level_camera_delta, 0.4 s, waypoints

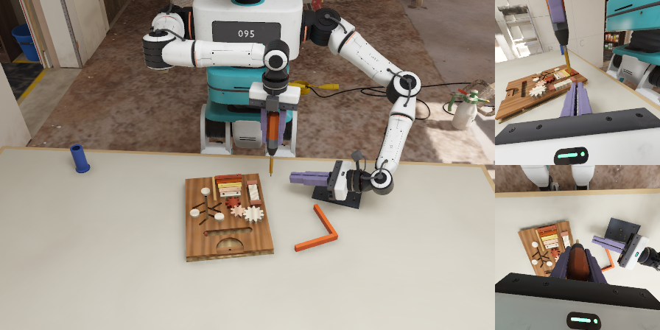R 73 750 973, 0 100 0, 97 0 -23, 33. L 146 895 967, -91 25 34, 35 -1 94, 4. Base. Camera 975, 0 66 75, 100 0 0

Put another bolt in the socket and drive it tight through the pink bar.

R423514489500500500490 L544513495489473449505 B500500500
